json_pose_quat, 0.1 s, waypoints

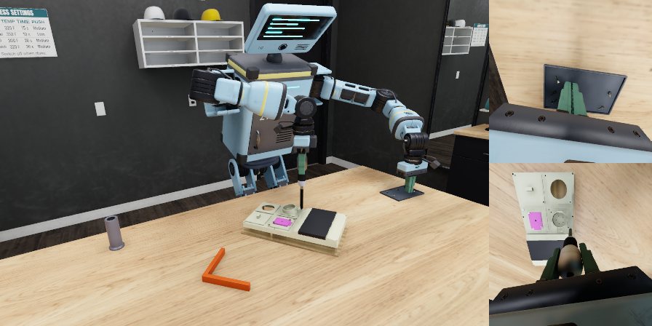R 462 -143 962, 0 1 -100, -74 67 1, 34. L 517 375 780, 0 0 -100, -16 -99 0, 2. Base. Camera 1203 -731 1294, -85 42 -31, 46 89 -5
{"right": {"position": [0.462, -0.143, 0.962], "rotation": [0.001, 0.404, -0.915, -0.004], "gripper": 0.034}, "left": {"position": [0.517, 0.375, 0.780], "rotation": [0.001, 0.997, -0.082, -0.002], "gripper": 0.002}, "base": [0.000, 0.000, 0.000]}

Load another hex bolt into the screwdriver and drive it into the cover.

{"right": {"position": [0.462, -0.144, 0.959], "rotation": [-0.001, 0.406, -0.914, 0.002], "gripper": 0.000}, "left": {"position": [0.517, 0.368, 0.794], "rotation": [0.000, 0.996, -0.084, 0.000], "gripper": 0.000}}
